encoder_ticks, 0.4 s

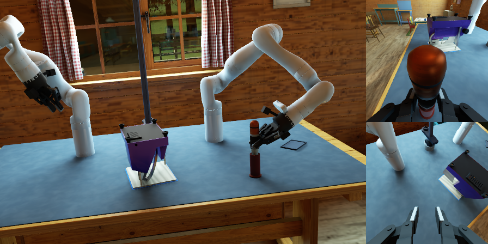R joints -48 37 -63 77 8 100 135, 420 -342 331, -34 35 -88, 54 84 12, 33. L joints -31 56 8 76 -48 93 -34, 537 407 138, 0 -84 -54, -100 1 0, 35. Camera 1786 22 599, -96 8 -27, 11 99 -8
1498,2472,1326,2924,2141,3190,3586,33,1694,2690,2138,2914,1505,3103,1667,35

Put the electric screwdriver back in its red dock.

1498,2472,1326,2924,2141,3190,3586,33,1694,2692,2138,2914,1505,3102,1667,1
